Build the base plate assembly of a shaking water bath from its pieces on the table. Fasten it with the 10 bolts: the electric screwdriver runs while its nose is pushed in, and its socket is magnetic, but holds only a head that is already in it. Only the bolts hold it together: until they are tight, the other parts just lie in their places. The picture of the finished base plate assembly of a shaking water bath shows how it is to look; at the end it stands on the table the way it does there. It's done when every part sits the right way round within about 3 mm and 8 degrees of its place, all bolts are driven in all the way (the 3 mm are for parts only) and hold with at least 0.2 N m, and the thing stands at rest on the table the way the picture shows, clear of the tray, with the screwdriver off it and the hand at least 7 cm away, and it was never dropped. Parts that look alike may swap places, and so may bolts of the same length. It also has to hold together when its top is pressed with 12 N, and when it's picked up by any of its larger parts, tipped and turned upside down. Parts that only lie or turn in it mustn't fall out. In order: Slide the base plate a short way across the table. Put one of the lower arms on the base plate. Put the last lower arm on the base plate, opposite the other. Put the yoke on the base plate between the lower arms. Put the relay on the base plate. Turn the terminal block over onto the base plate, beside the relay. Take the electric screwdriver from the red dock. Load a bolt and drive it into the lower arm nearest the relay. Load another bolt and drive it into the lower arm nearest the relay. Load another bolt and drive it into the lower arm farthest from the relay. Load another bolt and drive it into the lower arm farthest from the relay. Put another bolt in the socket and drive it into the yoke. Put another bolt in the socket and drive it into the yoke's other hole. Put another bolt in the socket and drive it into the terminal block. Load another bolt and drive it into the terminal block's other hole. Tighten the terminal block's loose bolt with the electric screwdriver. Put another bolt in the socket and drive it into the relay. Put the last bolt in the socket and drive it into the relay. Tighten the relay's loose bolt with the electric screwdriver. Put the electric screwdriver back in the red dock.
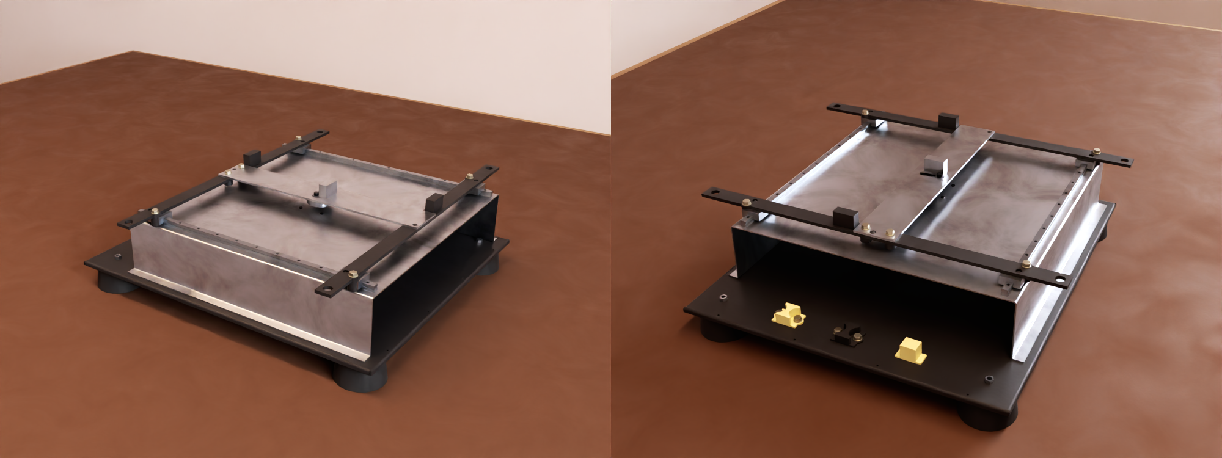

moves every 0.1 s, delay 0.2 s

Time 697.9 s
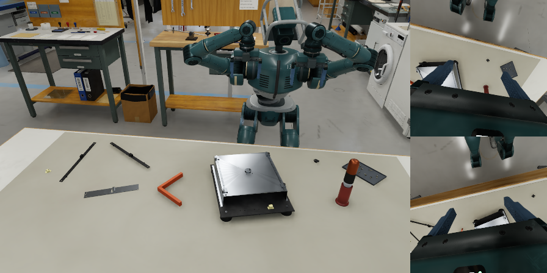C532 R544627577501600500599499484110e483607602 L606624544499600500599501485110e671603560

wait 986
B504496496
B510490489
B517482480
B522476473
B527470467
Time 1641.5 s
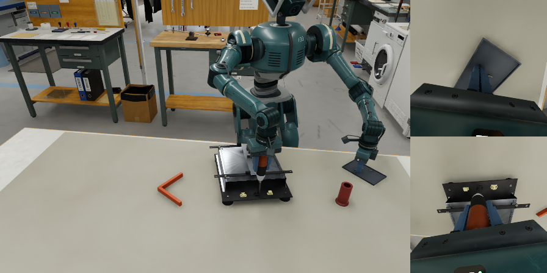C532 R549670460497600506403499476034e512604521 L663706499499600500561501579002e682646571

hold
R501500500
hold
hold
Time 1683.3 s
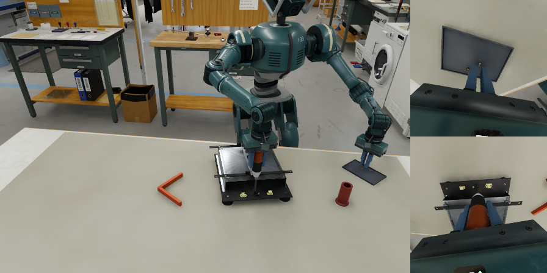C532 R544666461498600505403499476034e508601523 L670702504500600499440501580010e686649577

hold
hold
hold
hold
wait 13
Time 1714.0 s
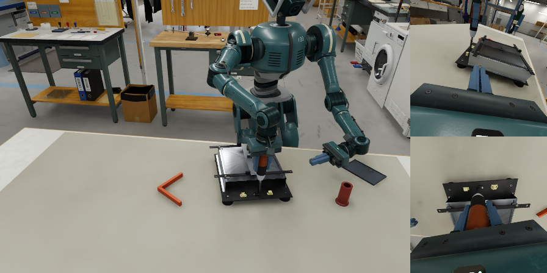C532 R549670461498600506403499476034e512604521 L602681483405520476476499597002e654657570

R500499500
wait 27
R500498500
R500497500
hold
hold
R501499500
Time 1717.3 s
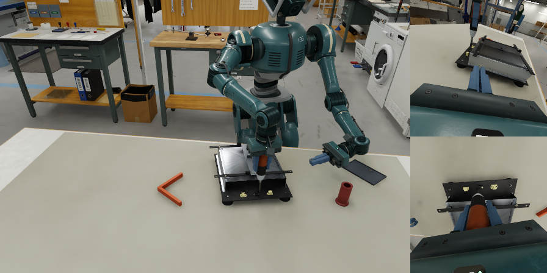C532 R549670460498600506403499476034e512604521 L602681483405520476476499597002e654657570

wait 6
R500499500
hold
hold
hold
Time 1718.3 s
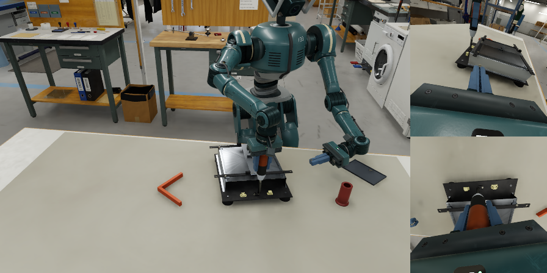C532 R549670460498600506403499476034e512604521 L602681483405520476476499597002e654657570

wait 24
R500499500
R500500500
R500502500
R500502500
R500502500
R500502500
R500504500
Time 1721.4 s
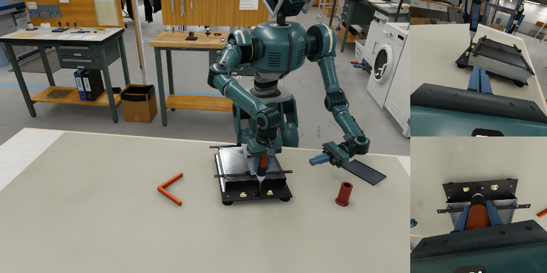C532 R549671460497600506403499476034e512604521 L602681483405520476476499597002e654657570

hold
R500505499
hold
hold
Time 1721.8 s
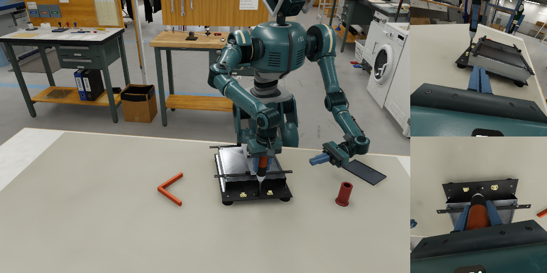C532 R549671460497600506403499476034e513604521 L602681484405520476476499597002e654657570

R500504500
hold
hold
hold
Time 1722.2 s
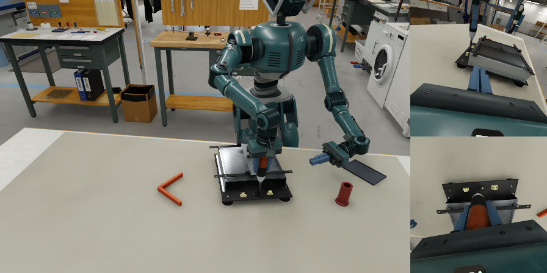C532 R549672460497600506403499476034e513605521 L602681484405520476476499597002e654657570

hold
R499504500
hold
R500504500
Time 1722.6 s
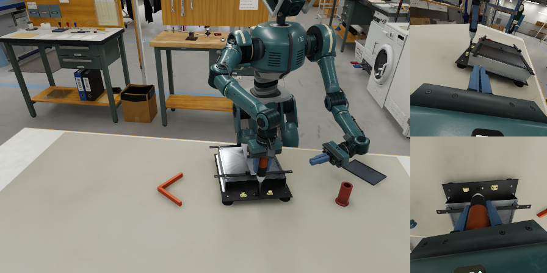C532 R549672460497600506403499476034e513605521 L602681484405520476476499597002e654657570

R500504500
hold
R499505500
hold
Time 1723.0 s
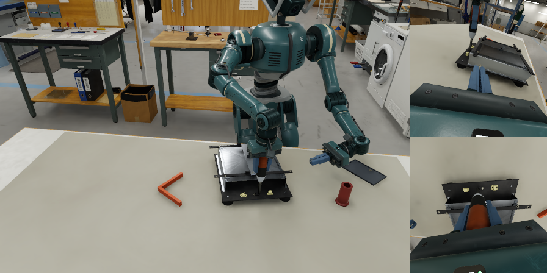C532 R549672460497600506403499476034e513605521 L602681484405520476476499597002e654657570

hold
R500505499
hold
hold
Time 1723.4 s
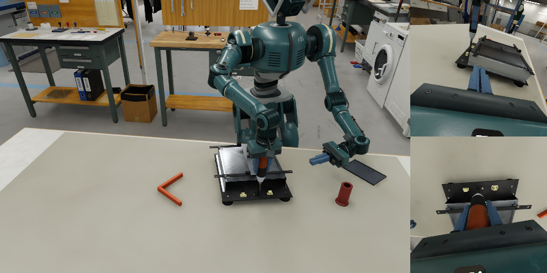C532 R549672460497600506403499476034e513605521 L602681484405520476476499597002e654657570

hold
hold
hold
hold
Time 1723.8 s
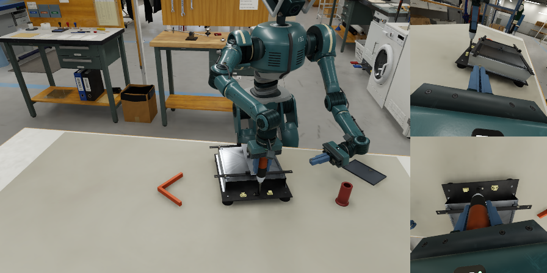C532 R549672460497600506403499475034e513605521 L602681484405520476476499597002e654657570

hold
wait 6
R500502500
R500499500
R500495500
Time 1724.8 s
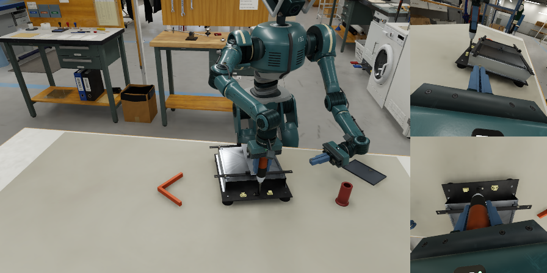C532 R549672460497600506403499476034e513605521 L602681484405520476476499597002e654657570

R499491499
R500482499
R501474501
R504467503
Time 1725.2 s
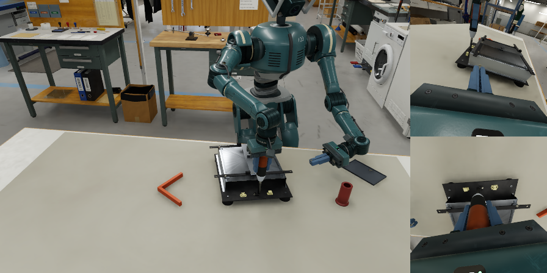C532 R549669460498600506403499476034e512603521 L602681483405520476476499597002e654657570

R507460505
R516457508
R526460513
R537469517
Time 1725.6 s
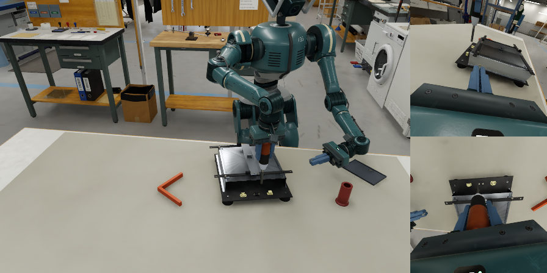C532 R552654462498600506403499476034e511596522 L602681483405520476476499597002e654657570

R544477519e517485497
R548485522
R550490524
R550495524
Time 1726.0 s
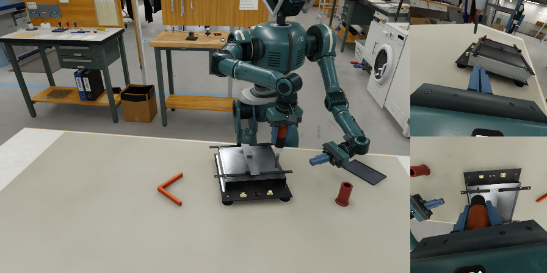C532 R569643470497600506403499476034e517590521 L602681483405520476476499597002e654656570

R551497523
R549499523
R545501523
R535504518
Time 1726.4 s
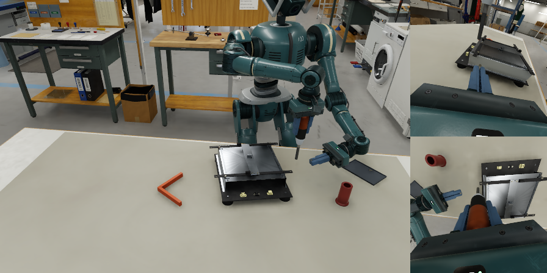C532 R590642479497600506403499476034e529589519 L602681483405520476476499597002e654656570

R526506513
R515507506
R508505503
R503503501
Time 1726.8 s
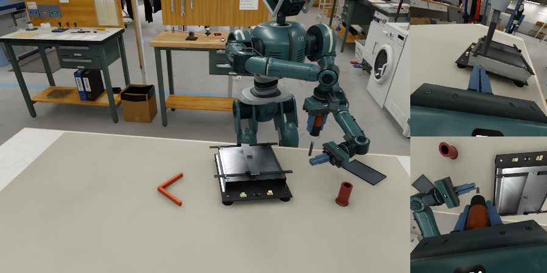C532 R602645485497600506403499476034e536591519 L602681483405520476476499597002e654657570

hold
hold
hold
hold
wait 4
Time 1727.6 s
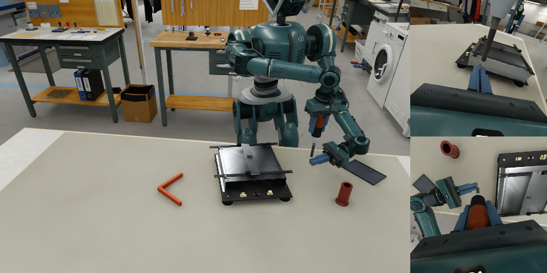C532 R602646485498600506403499476034e537591519 L602681483405520476476499597002e654657570

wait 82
L500499501
L500498501499500501500
L499497501499500503500
L498495501499500504500
L499494501
L500494502499500502500
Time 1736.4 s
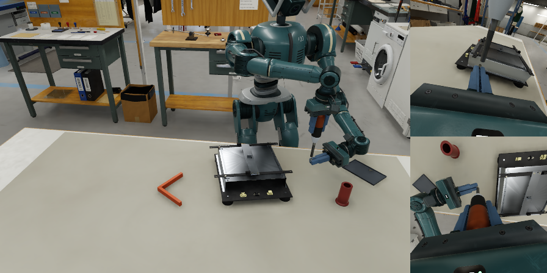C532 R602646485498600506403499476034e537591519 L602680484404517476476499597002e654657570

L500496501500500502500
L499496499
hold
L501497500
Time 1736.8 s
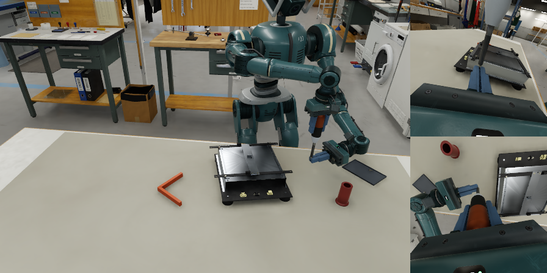C532 R602646485498600506403499476034e537591519 L602678484404515476476499597002e654657571

hold
L500498501
L499498501
L499497499499500501500
